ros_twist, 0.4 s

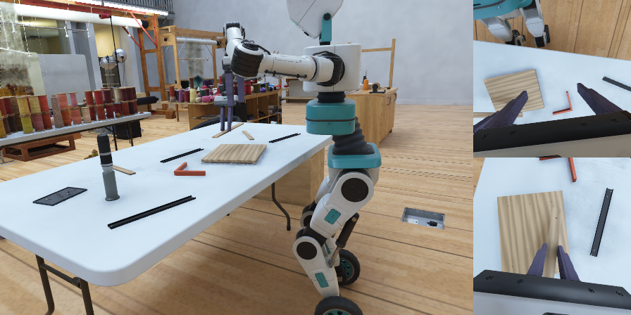R 550 -94 122, 1 28 -96, 98 -19 -4, 27. L 391 203 291, 0 0 -100, -1 100 0, 128. Base. Camera 0 1409 409, 30 -91 -26, -95 -30 -5

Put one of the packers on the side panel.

right_twist: {linear: {x: 0.024, y: 0.176, z: -0.003}, angular: {x: 0.12, y: -0.07, z: 0.48}}
right_gripper: {position: 0.012}
left_twist: {linear: {x: 0.000, y: 0.000, z: 0.000}, angular: {x: 0.00, y: 0.00, z: 0.00}}
left_gripper: {position: 0.128}
cmd_vel: {linear: {x: 0.000, y: 0.000}, angular: {z: 0.000}}
